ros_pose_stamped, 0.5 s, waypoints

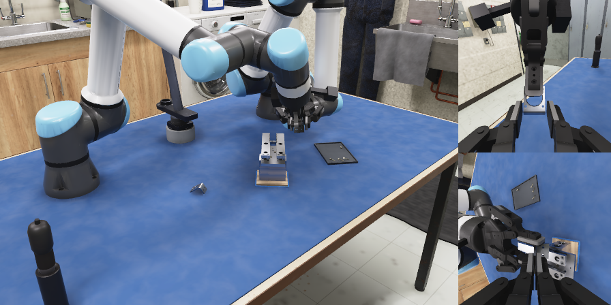R 500 18 215, -33 57 -75, 53 -55 -65, 2. L 478 52 182, 62 -78 -14, -79 -60 -12, 32. Camera 1119 -760 592, -68 59 -44, 67 75 -1
right_pose: {position: {x: 0.5003, y: 0.0178, z: 0.2146}, orientation: {x: -0.879, y: -0.323, z: 0.058, w: 0.346}}
right_gripper: {position: 0.0017}
left_pose: {position: {x: 0.4782, y: 0.0520, z: 0.1820}, orientation: {x: 0.659, y: -0.369, z: 0.606, w: 0.249}}
left_gripper: {position: 0.0321}

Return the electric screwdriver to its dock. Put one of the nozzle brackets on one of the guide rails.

right_pose: {position: {x: 0.4960, y: 0.0180, z: 0.2119}, orientation: {x: -0.888, y: -0.327, z: 0.053, w: 0.318}}
right_gripper: {position: 0.0000}
left_pose: {position: {x: 0.4530, y: 0.1095, z: 0.1883}, orientation: {x: 0.659, y: -0.369, z: 0.606, w: 0.249}}
